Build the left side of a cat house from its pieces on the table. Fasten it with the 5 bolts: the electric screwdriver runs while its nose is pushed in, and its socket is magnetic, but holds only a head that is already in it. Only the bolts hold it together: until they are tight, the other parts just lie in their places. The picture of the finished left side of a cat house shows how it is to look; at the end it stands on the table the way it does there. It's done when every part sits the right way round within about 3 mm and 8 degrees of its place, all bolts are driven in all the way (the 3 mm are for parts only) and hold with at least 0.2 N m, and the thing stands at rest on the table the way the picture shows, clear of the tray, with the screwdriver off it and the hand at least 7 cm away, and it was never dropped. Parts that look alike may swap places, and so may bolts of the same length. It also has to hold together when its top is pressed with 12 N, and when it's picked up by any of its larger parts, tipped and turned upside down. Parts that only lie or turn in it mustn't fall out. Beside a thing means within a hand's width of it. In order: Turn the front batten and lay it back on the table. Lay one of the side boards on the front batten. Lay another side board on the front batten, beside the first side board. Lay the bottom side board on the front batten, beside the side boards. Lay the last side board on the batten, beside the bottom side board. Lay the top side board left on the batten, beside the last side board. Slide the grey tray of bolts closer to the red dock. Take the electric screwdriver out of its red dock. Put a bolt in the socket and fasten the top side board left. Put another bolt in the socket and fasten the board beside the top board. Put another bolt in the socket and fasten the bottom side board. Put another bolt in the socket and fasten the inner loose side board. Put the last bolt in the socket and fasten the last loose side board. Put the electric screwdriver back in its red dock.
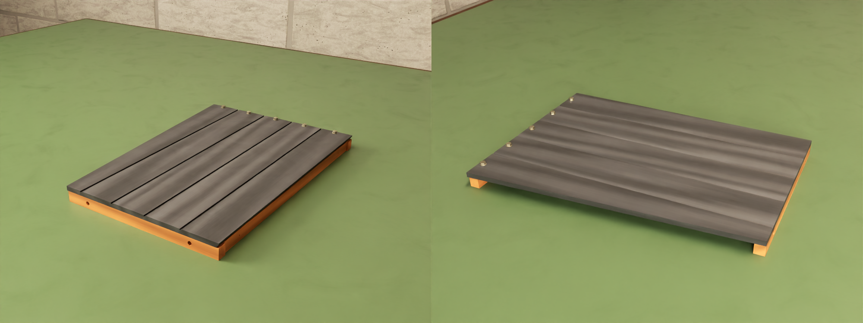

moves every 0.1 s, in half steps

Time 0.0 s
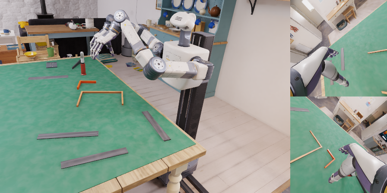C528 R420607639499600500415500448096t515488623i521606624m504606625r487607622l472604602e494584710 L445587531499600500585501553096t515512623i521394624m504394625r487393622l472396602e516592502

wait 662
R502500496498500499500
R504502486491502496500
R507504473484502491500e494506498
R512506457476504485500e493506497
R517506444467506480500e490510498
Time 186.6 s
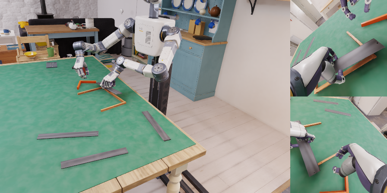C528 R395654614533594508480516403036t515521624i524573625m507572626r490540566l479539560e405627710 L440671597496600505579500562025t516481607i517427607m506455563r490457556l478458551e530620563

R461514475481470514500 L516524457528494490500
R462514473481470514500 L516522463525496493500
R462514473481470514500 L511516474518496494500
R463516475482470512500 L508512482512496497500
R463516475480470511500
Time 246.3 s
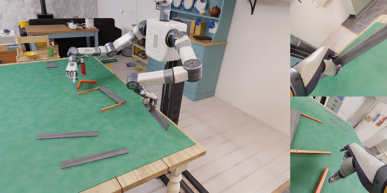C528 R378663608507598484513483402071t515488623i515606623m506543574r490540566l479539560e431622688 L516661515504600501409504459000t517457622i524442625m506442625r490457556l478458551e566593508

R502498501501502498500t500515501i500483499 L497498503502498501500
R504494500500504496500t500516500i500482498 L488496508504496502500
R509486499497510492500t500512500i500486495 L474492519509490504500
R515478500497516488500i500494492 L461488531512486507500
R519472502497522481500t501501499i500495493 L449482543518480510500e477502499
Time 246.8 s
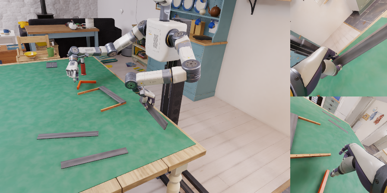C528 R379661608510598483507482402046t514504627i515587621m506543574r490540566l479539560e432623690 L512660517502600505411504455000t517457622i524442625m506442625r490457556l478458551e564594508

R523464501497524477500t500499497i500496492 L440480555523476512500
R526462500495526476500t501505494i500496494 L434478559525474513500
R526462500495528476500t500509488 L433480556525472513500
R529464499494528473500t500504492i500499498 L432480558526472511500
R528462501494528473500t499503492 L432482558528472512500
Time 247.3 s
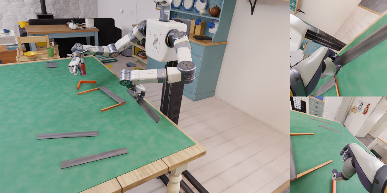C528 R385652607524594475482480404035t516511617i515580611m506543574r490540566l479539560e435627697 L496655531489597523422506437000t517457622i524442625m506442625r490457556l478458551e558597509

R528462501496528474500t500501497i500499499 L433482561527472514500
R528466501495528476500t500503500i501496499m500500499r500500499l500500499 L433480561525472513500e483514504
R528470501495530476500t500506501i501493499m500500497r500500497l501500497 L433480561525472513500
R528474501496528474500t500501497i500502500m500500501r500499500l501500500 L431480560525474513500
R528478501494528473500i499504501m500500501r500500501l500500501 L431480560527472514500
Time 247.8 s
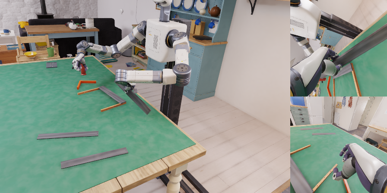C528 R394642607537585462452483414028t515516613i516575609m506543572r490540564l479539558e439630704 L477649549470586541440516422000t517457622i524442625m506442625r490457556l478458551e552602511

R528482501494528473500 L431480560526472515500e487522510
R530486502496528474500 L434482559526472515500
R530486502496530474500 L434482559525472513500
R530488500496530474500 L433484561525472513500
R530488500495528476500 L431482560525472513500e486532518
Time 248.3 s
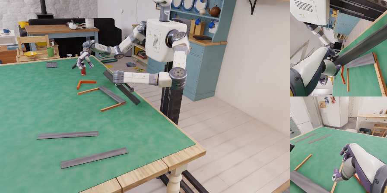C528 R401638607543574448429493430033t515514610i515580610m506543574r490540566l479539560e445634710 L459644564450572549457528414000t517457622i524443625m506442625r490457556l478458551e548609514

R530486502495528476500 L433482561527472514500
R530486502494528473500 L433482561526472515500
R530486500494530473500 L432484562524472515500e482542527
R530486500496530474500 L432482562524472515500
R532490501496528474500 L434482563525472513500
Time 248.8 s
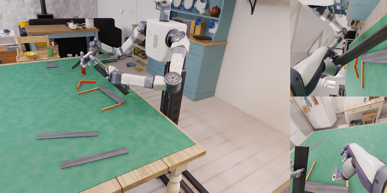C528 R408634606543563435415506448033t515514609i515580610m506543574r490540566l479539560e451638714 L443639578434556549472542414000t517457622i524443625m506442625r490457556l478458551e543618520

R532492503496528474500 L433482565525472513500e476552542
R532496503495528476500 L437484560522474514500
R532500503495528476500 L443484552521476513500
R532506501494528473500 L457488540516482509500e482534538
R531510498496528474500 L471492527510488507500
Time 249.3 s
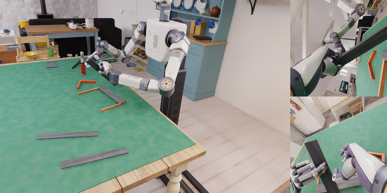C528 R416633607537549421407525472033t515514609i515580610m506543574r490540566l479539560e460643714 L426634593418539542486558420000t517457622i524443625m506442625r490457556l478458551e537630531

R531512498496528474500 L485496515507492505500
R531512498495528476500 L493500506
R533510499495528476500
R533510499495528476500
R530510500497526477500
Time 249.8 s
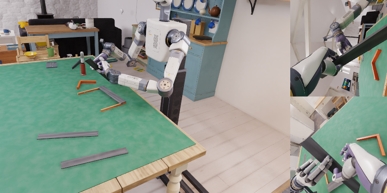C528 R423635606526539412411545493033t515514609i515580610m506543574r490540566l479539560e472650710 L423634595416536540488560421000t517457622i524443625m506442625r490457556l478458551e536632533

R526510500496522479500
R520506500498518484500
R513504499498512488500
R509502499
R504502500499502497500
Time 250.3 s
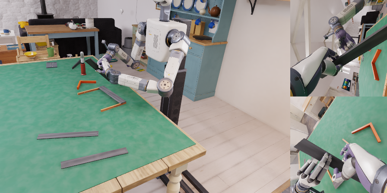C528 R427636606518534408417555504033t515514609i515580610m506543574r490540566l479539560e479654707 L423634595416536540488560421000t517457622i524443625m506442625r490457556l478458551e536632533

hold
R500500500
hold
hold
hold
hold
hold
Lt502481491
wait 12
Li497512495
hold
hold
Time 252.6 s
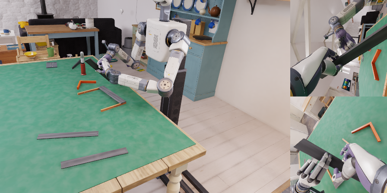C528 R427637606518534408417556504033t515514609i515580610m506543574r490540566l479539560e480654707 L423634595416536540488560421000t517457622i523442625m506442625r490457556l478458551e536632533

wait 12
Li499511496
hold
hold
Lm499509496
hold
hold
